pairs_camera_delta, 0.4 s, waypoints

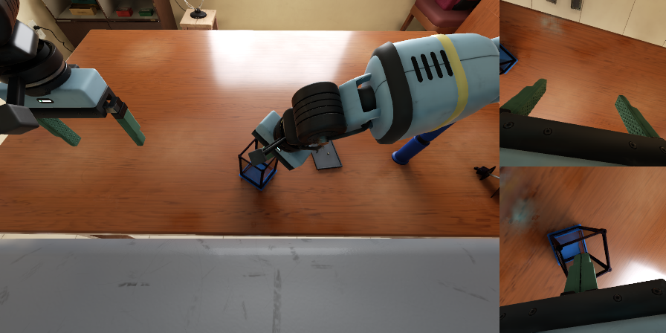R 32 -27 485, -33 24 91, -72 -69 -8, 0. L -260 -51 357, 0 50 87, -100 1 0, 110. Base. Head 0 60. Camera 1276, 0 -50 -87

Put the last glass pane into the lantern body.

R: position x=-1 y=+1 z=+2 rotation rx=+0.1 ry=+0.0 rz=+0.1 | L: position x=+0 y=+0 z=+0 | base forward=+0 left=+0 turn_left=+0.0 | head pan=-0.1 tilt=-0.2
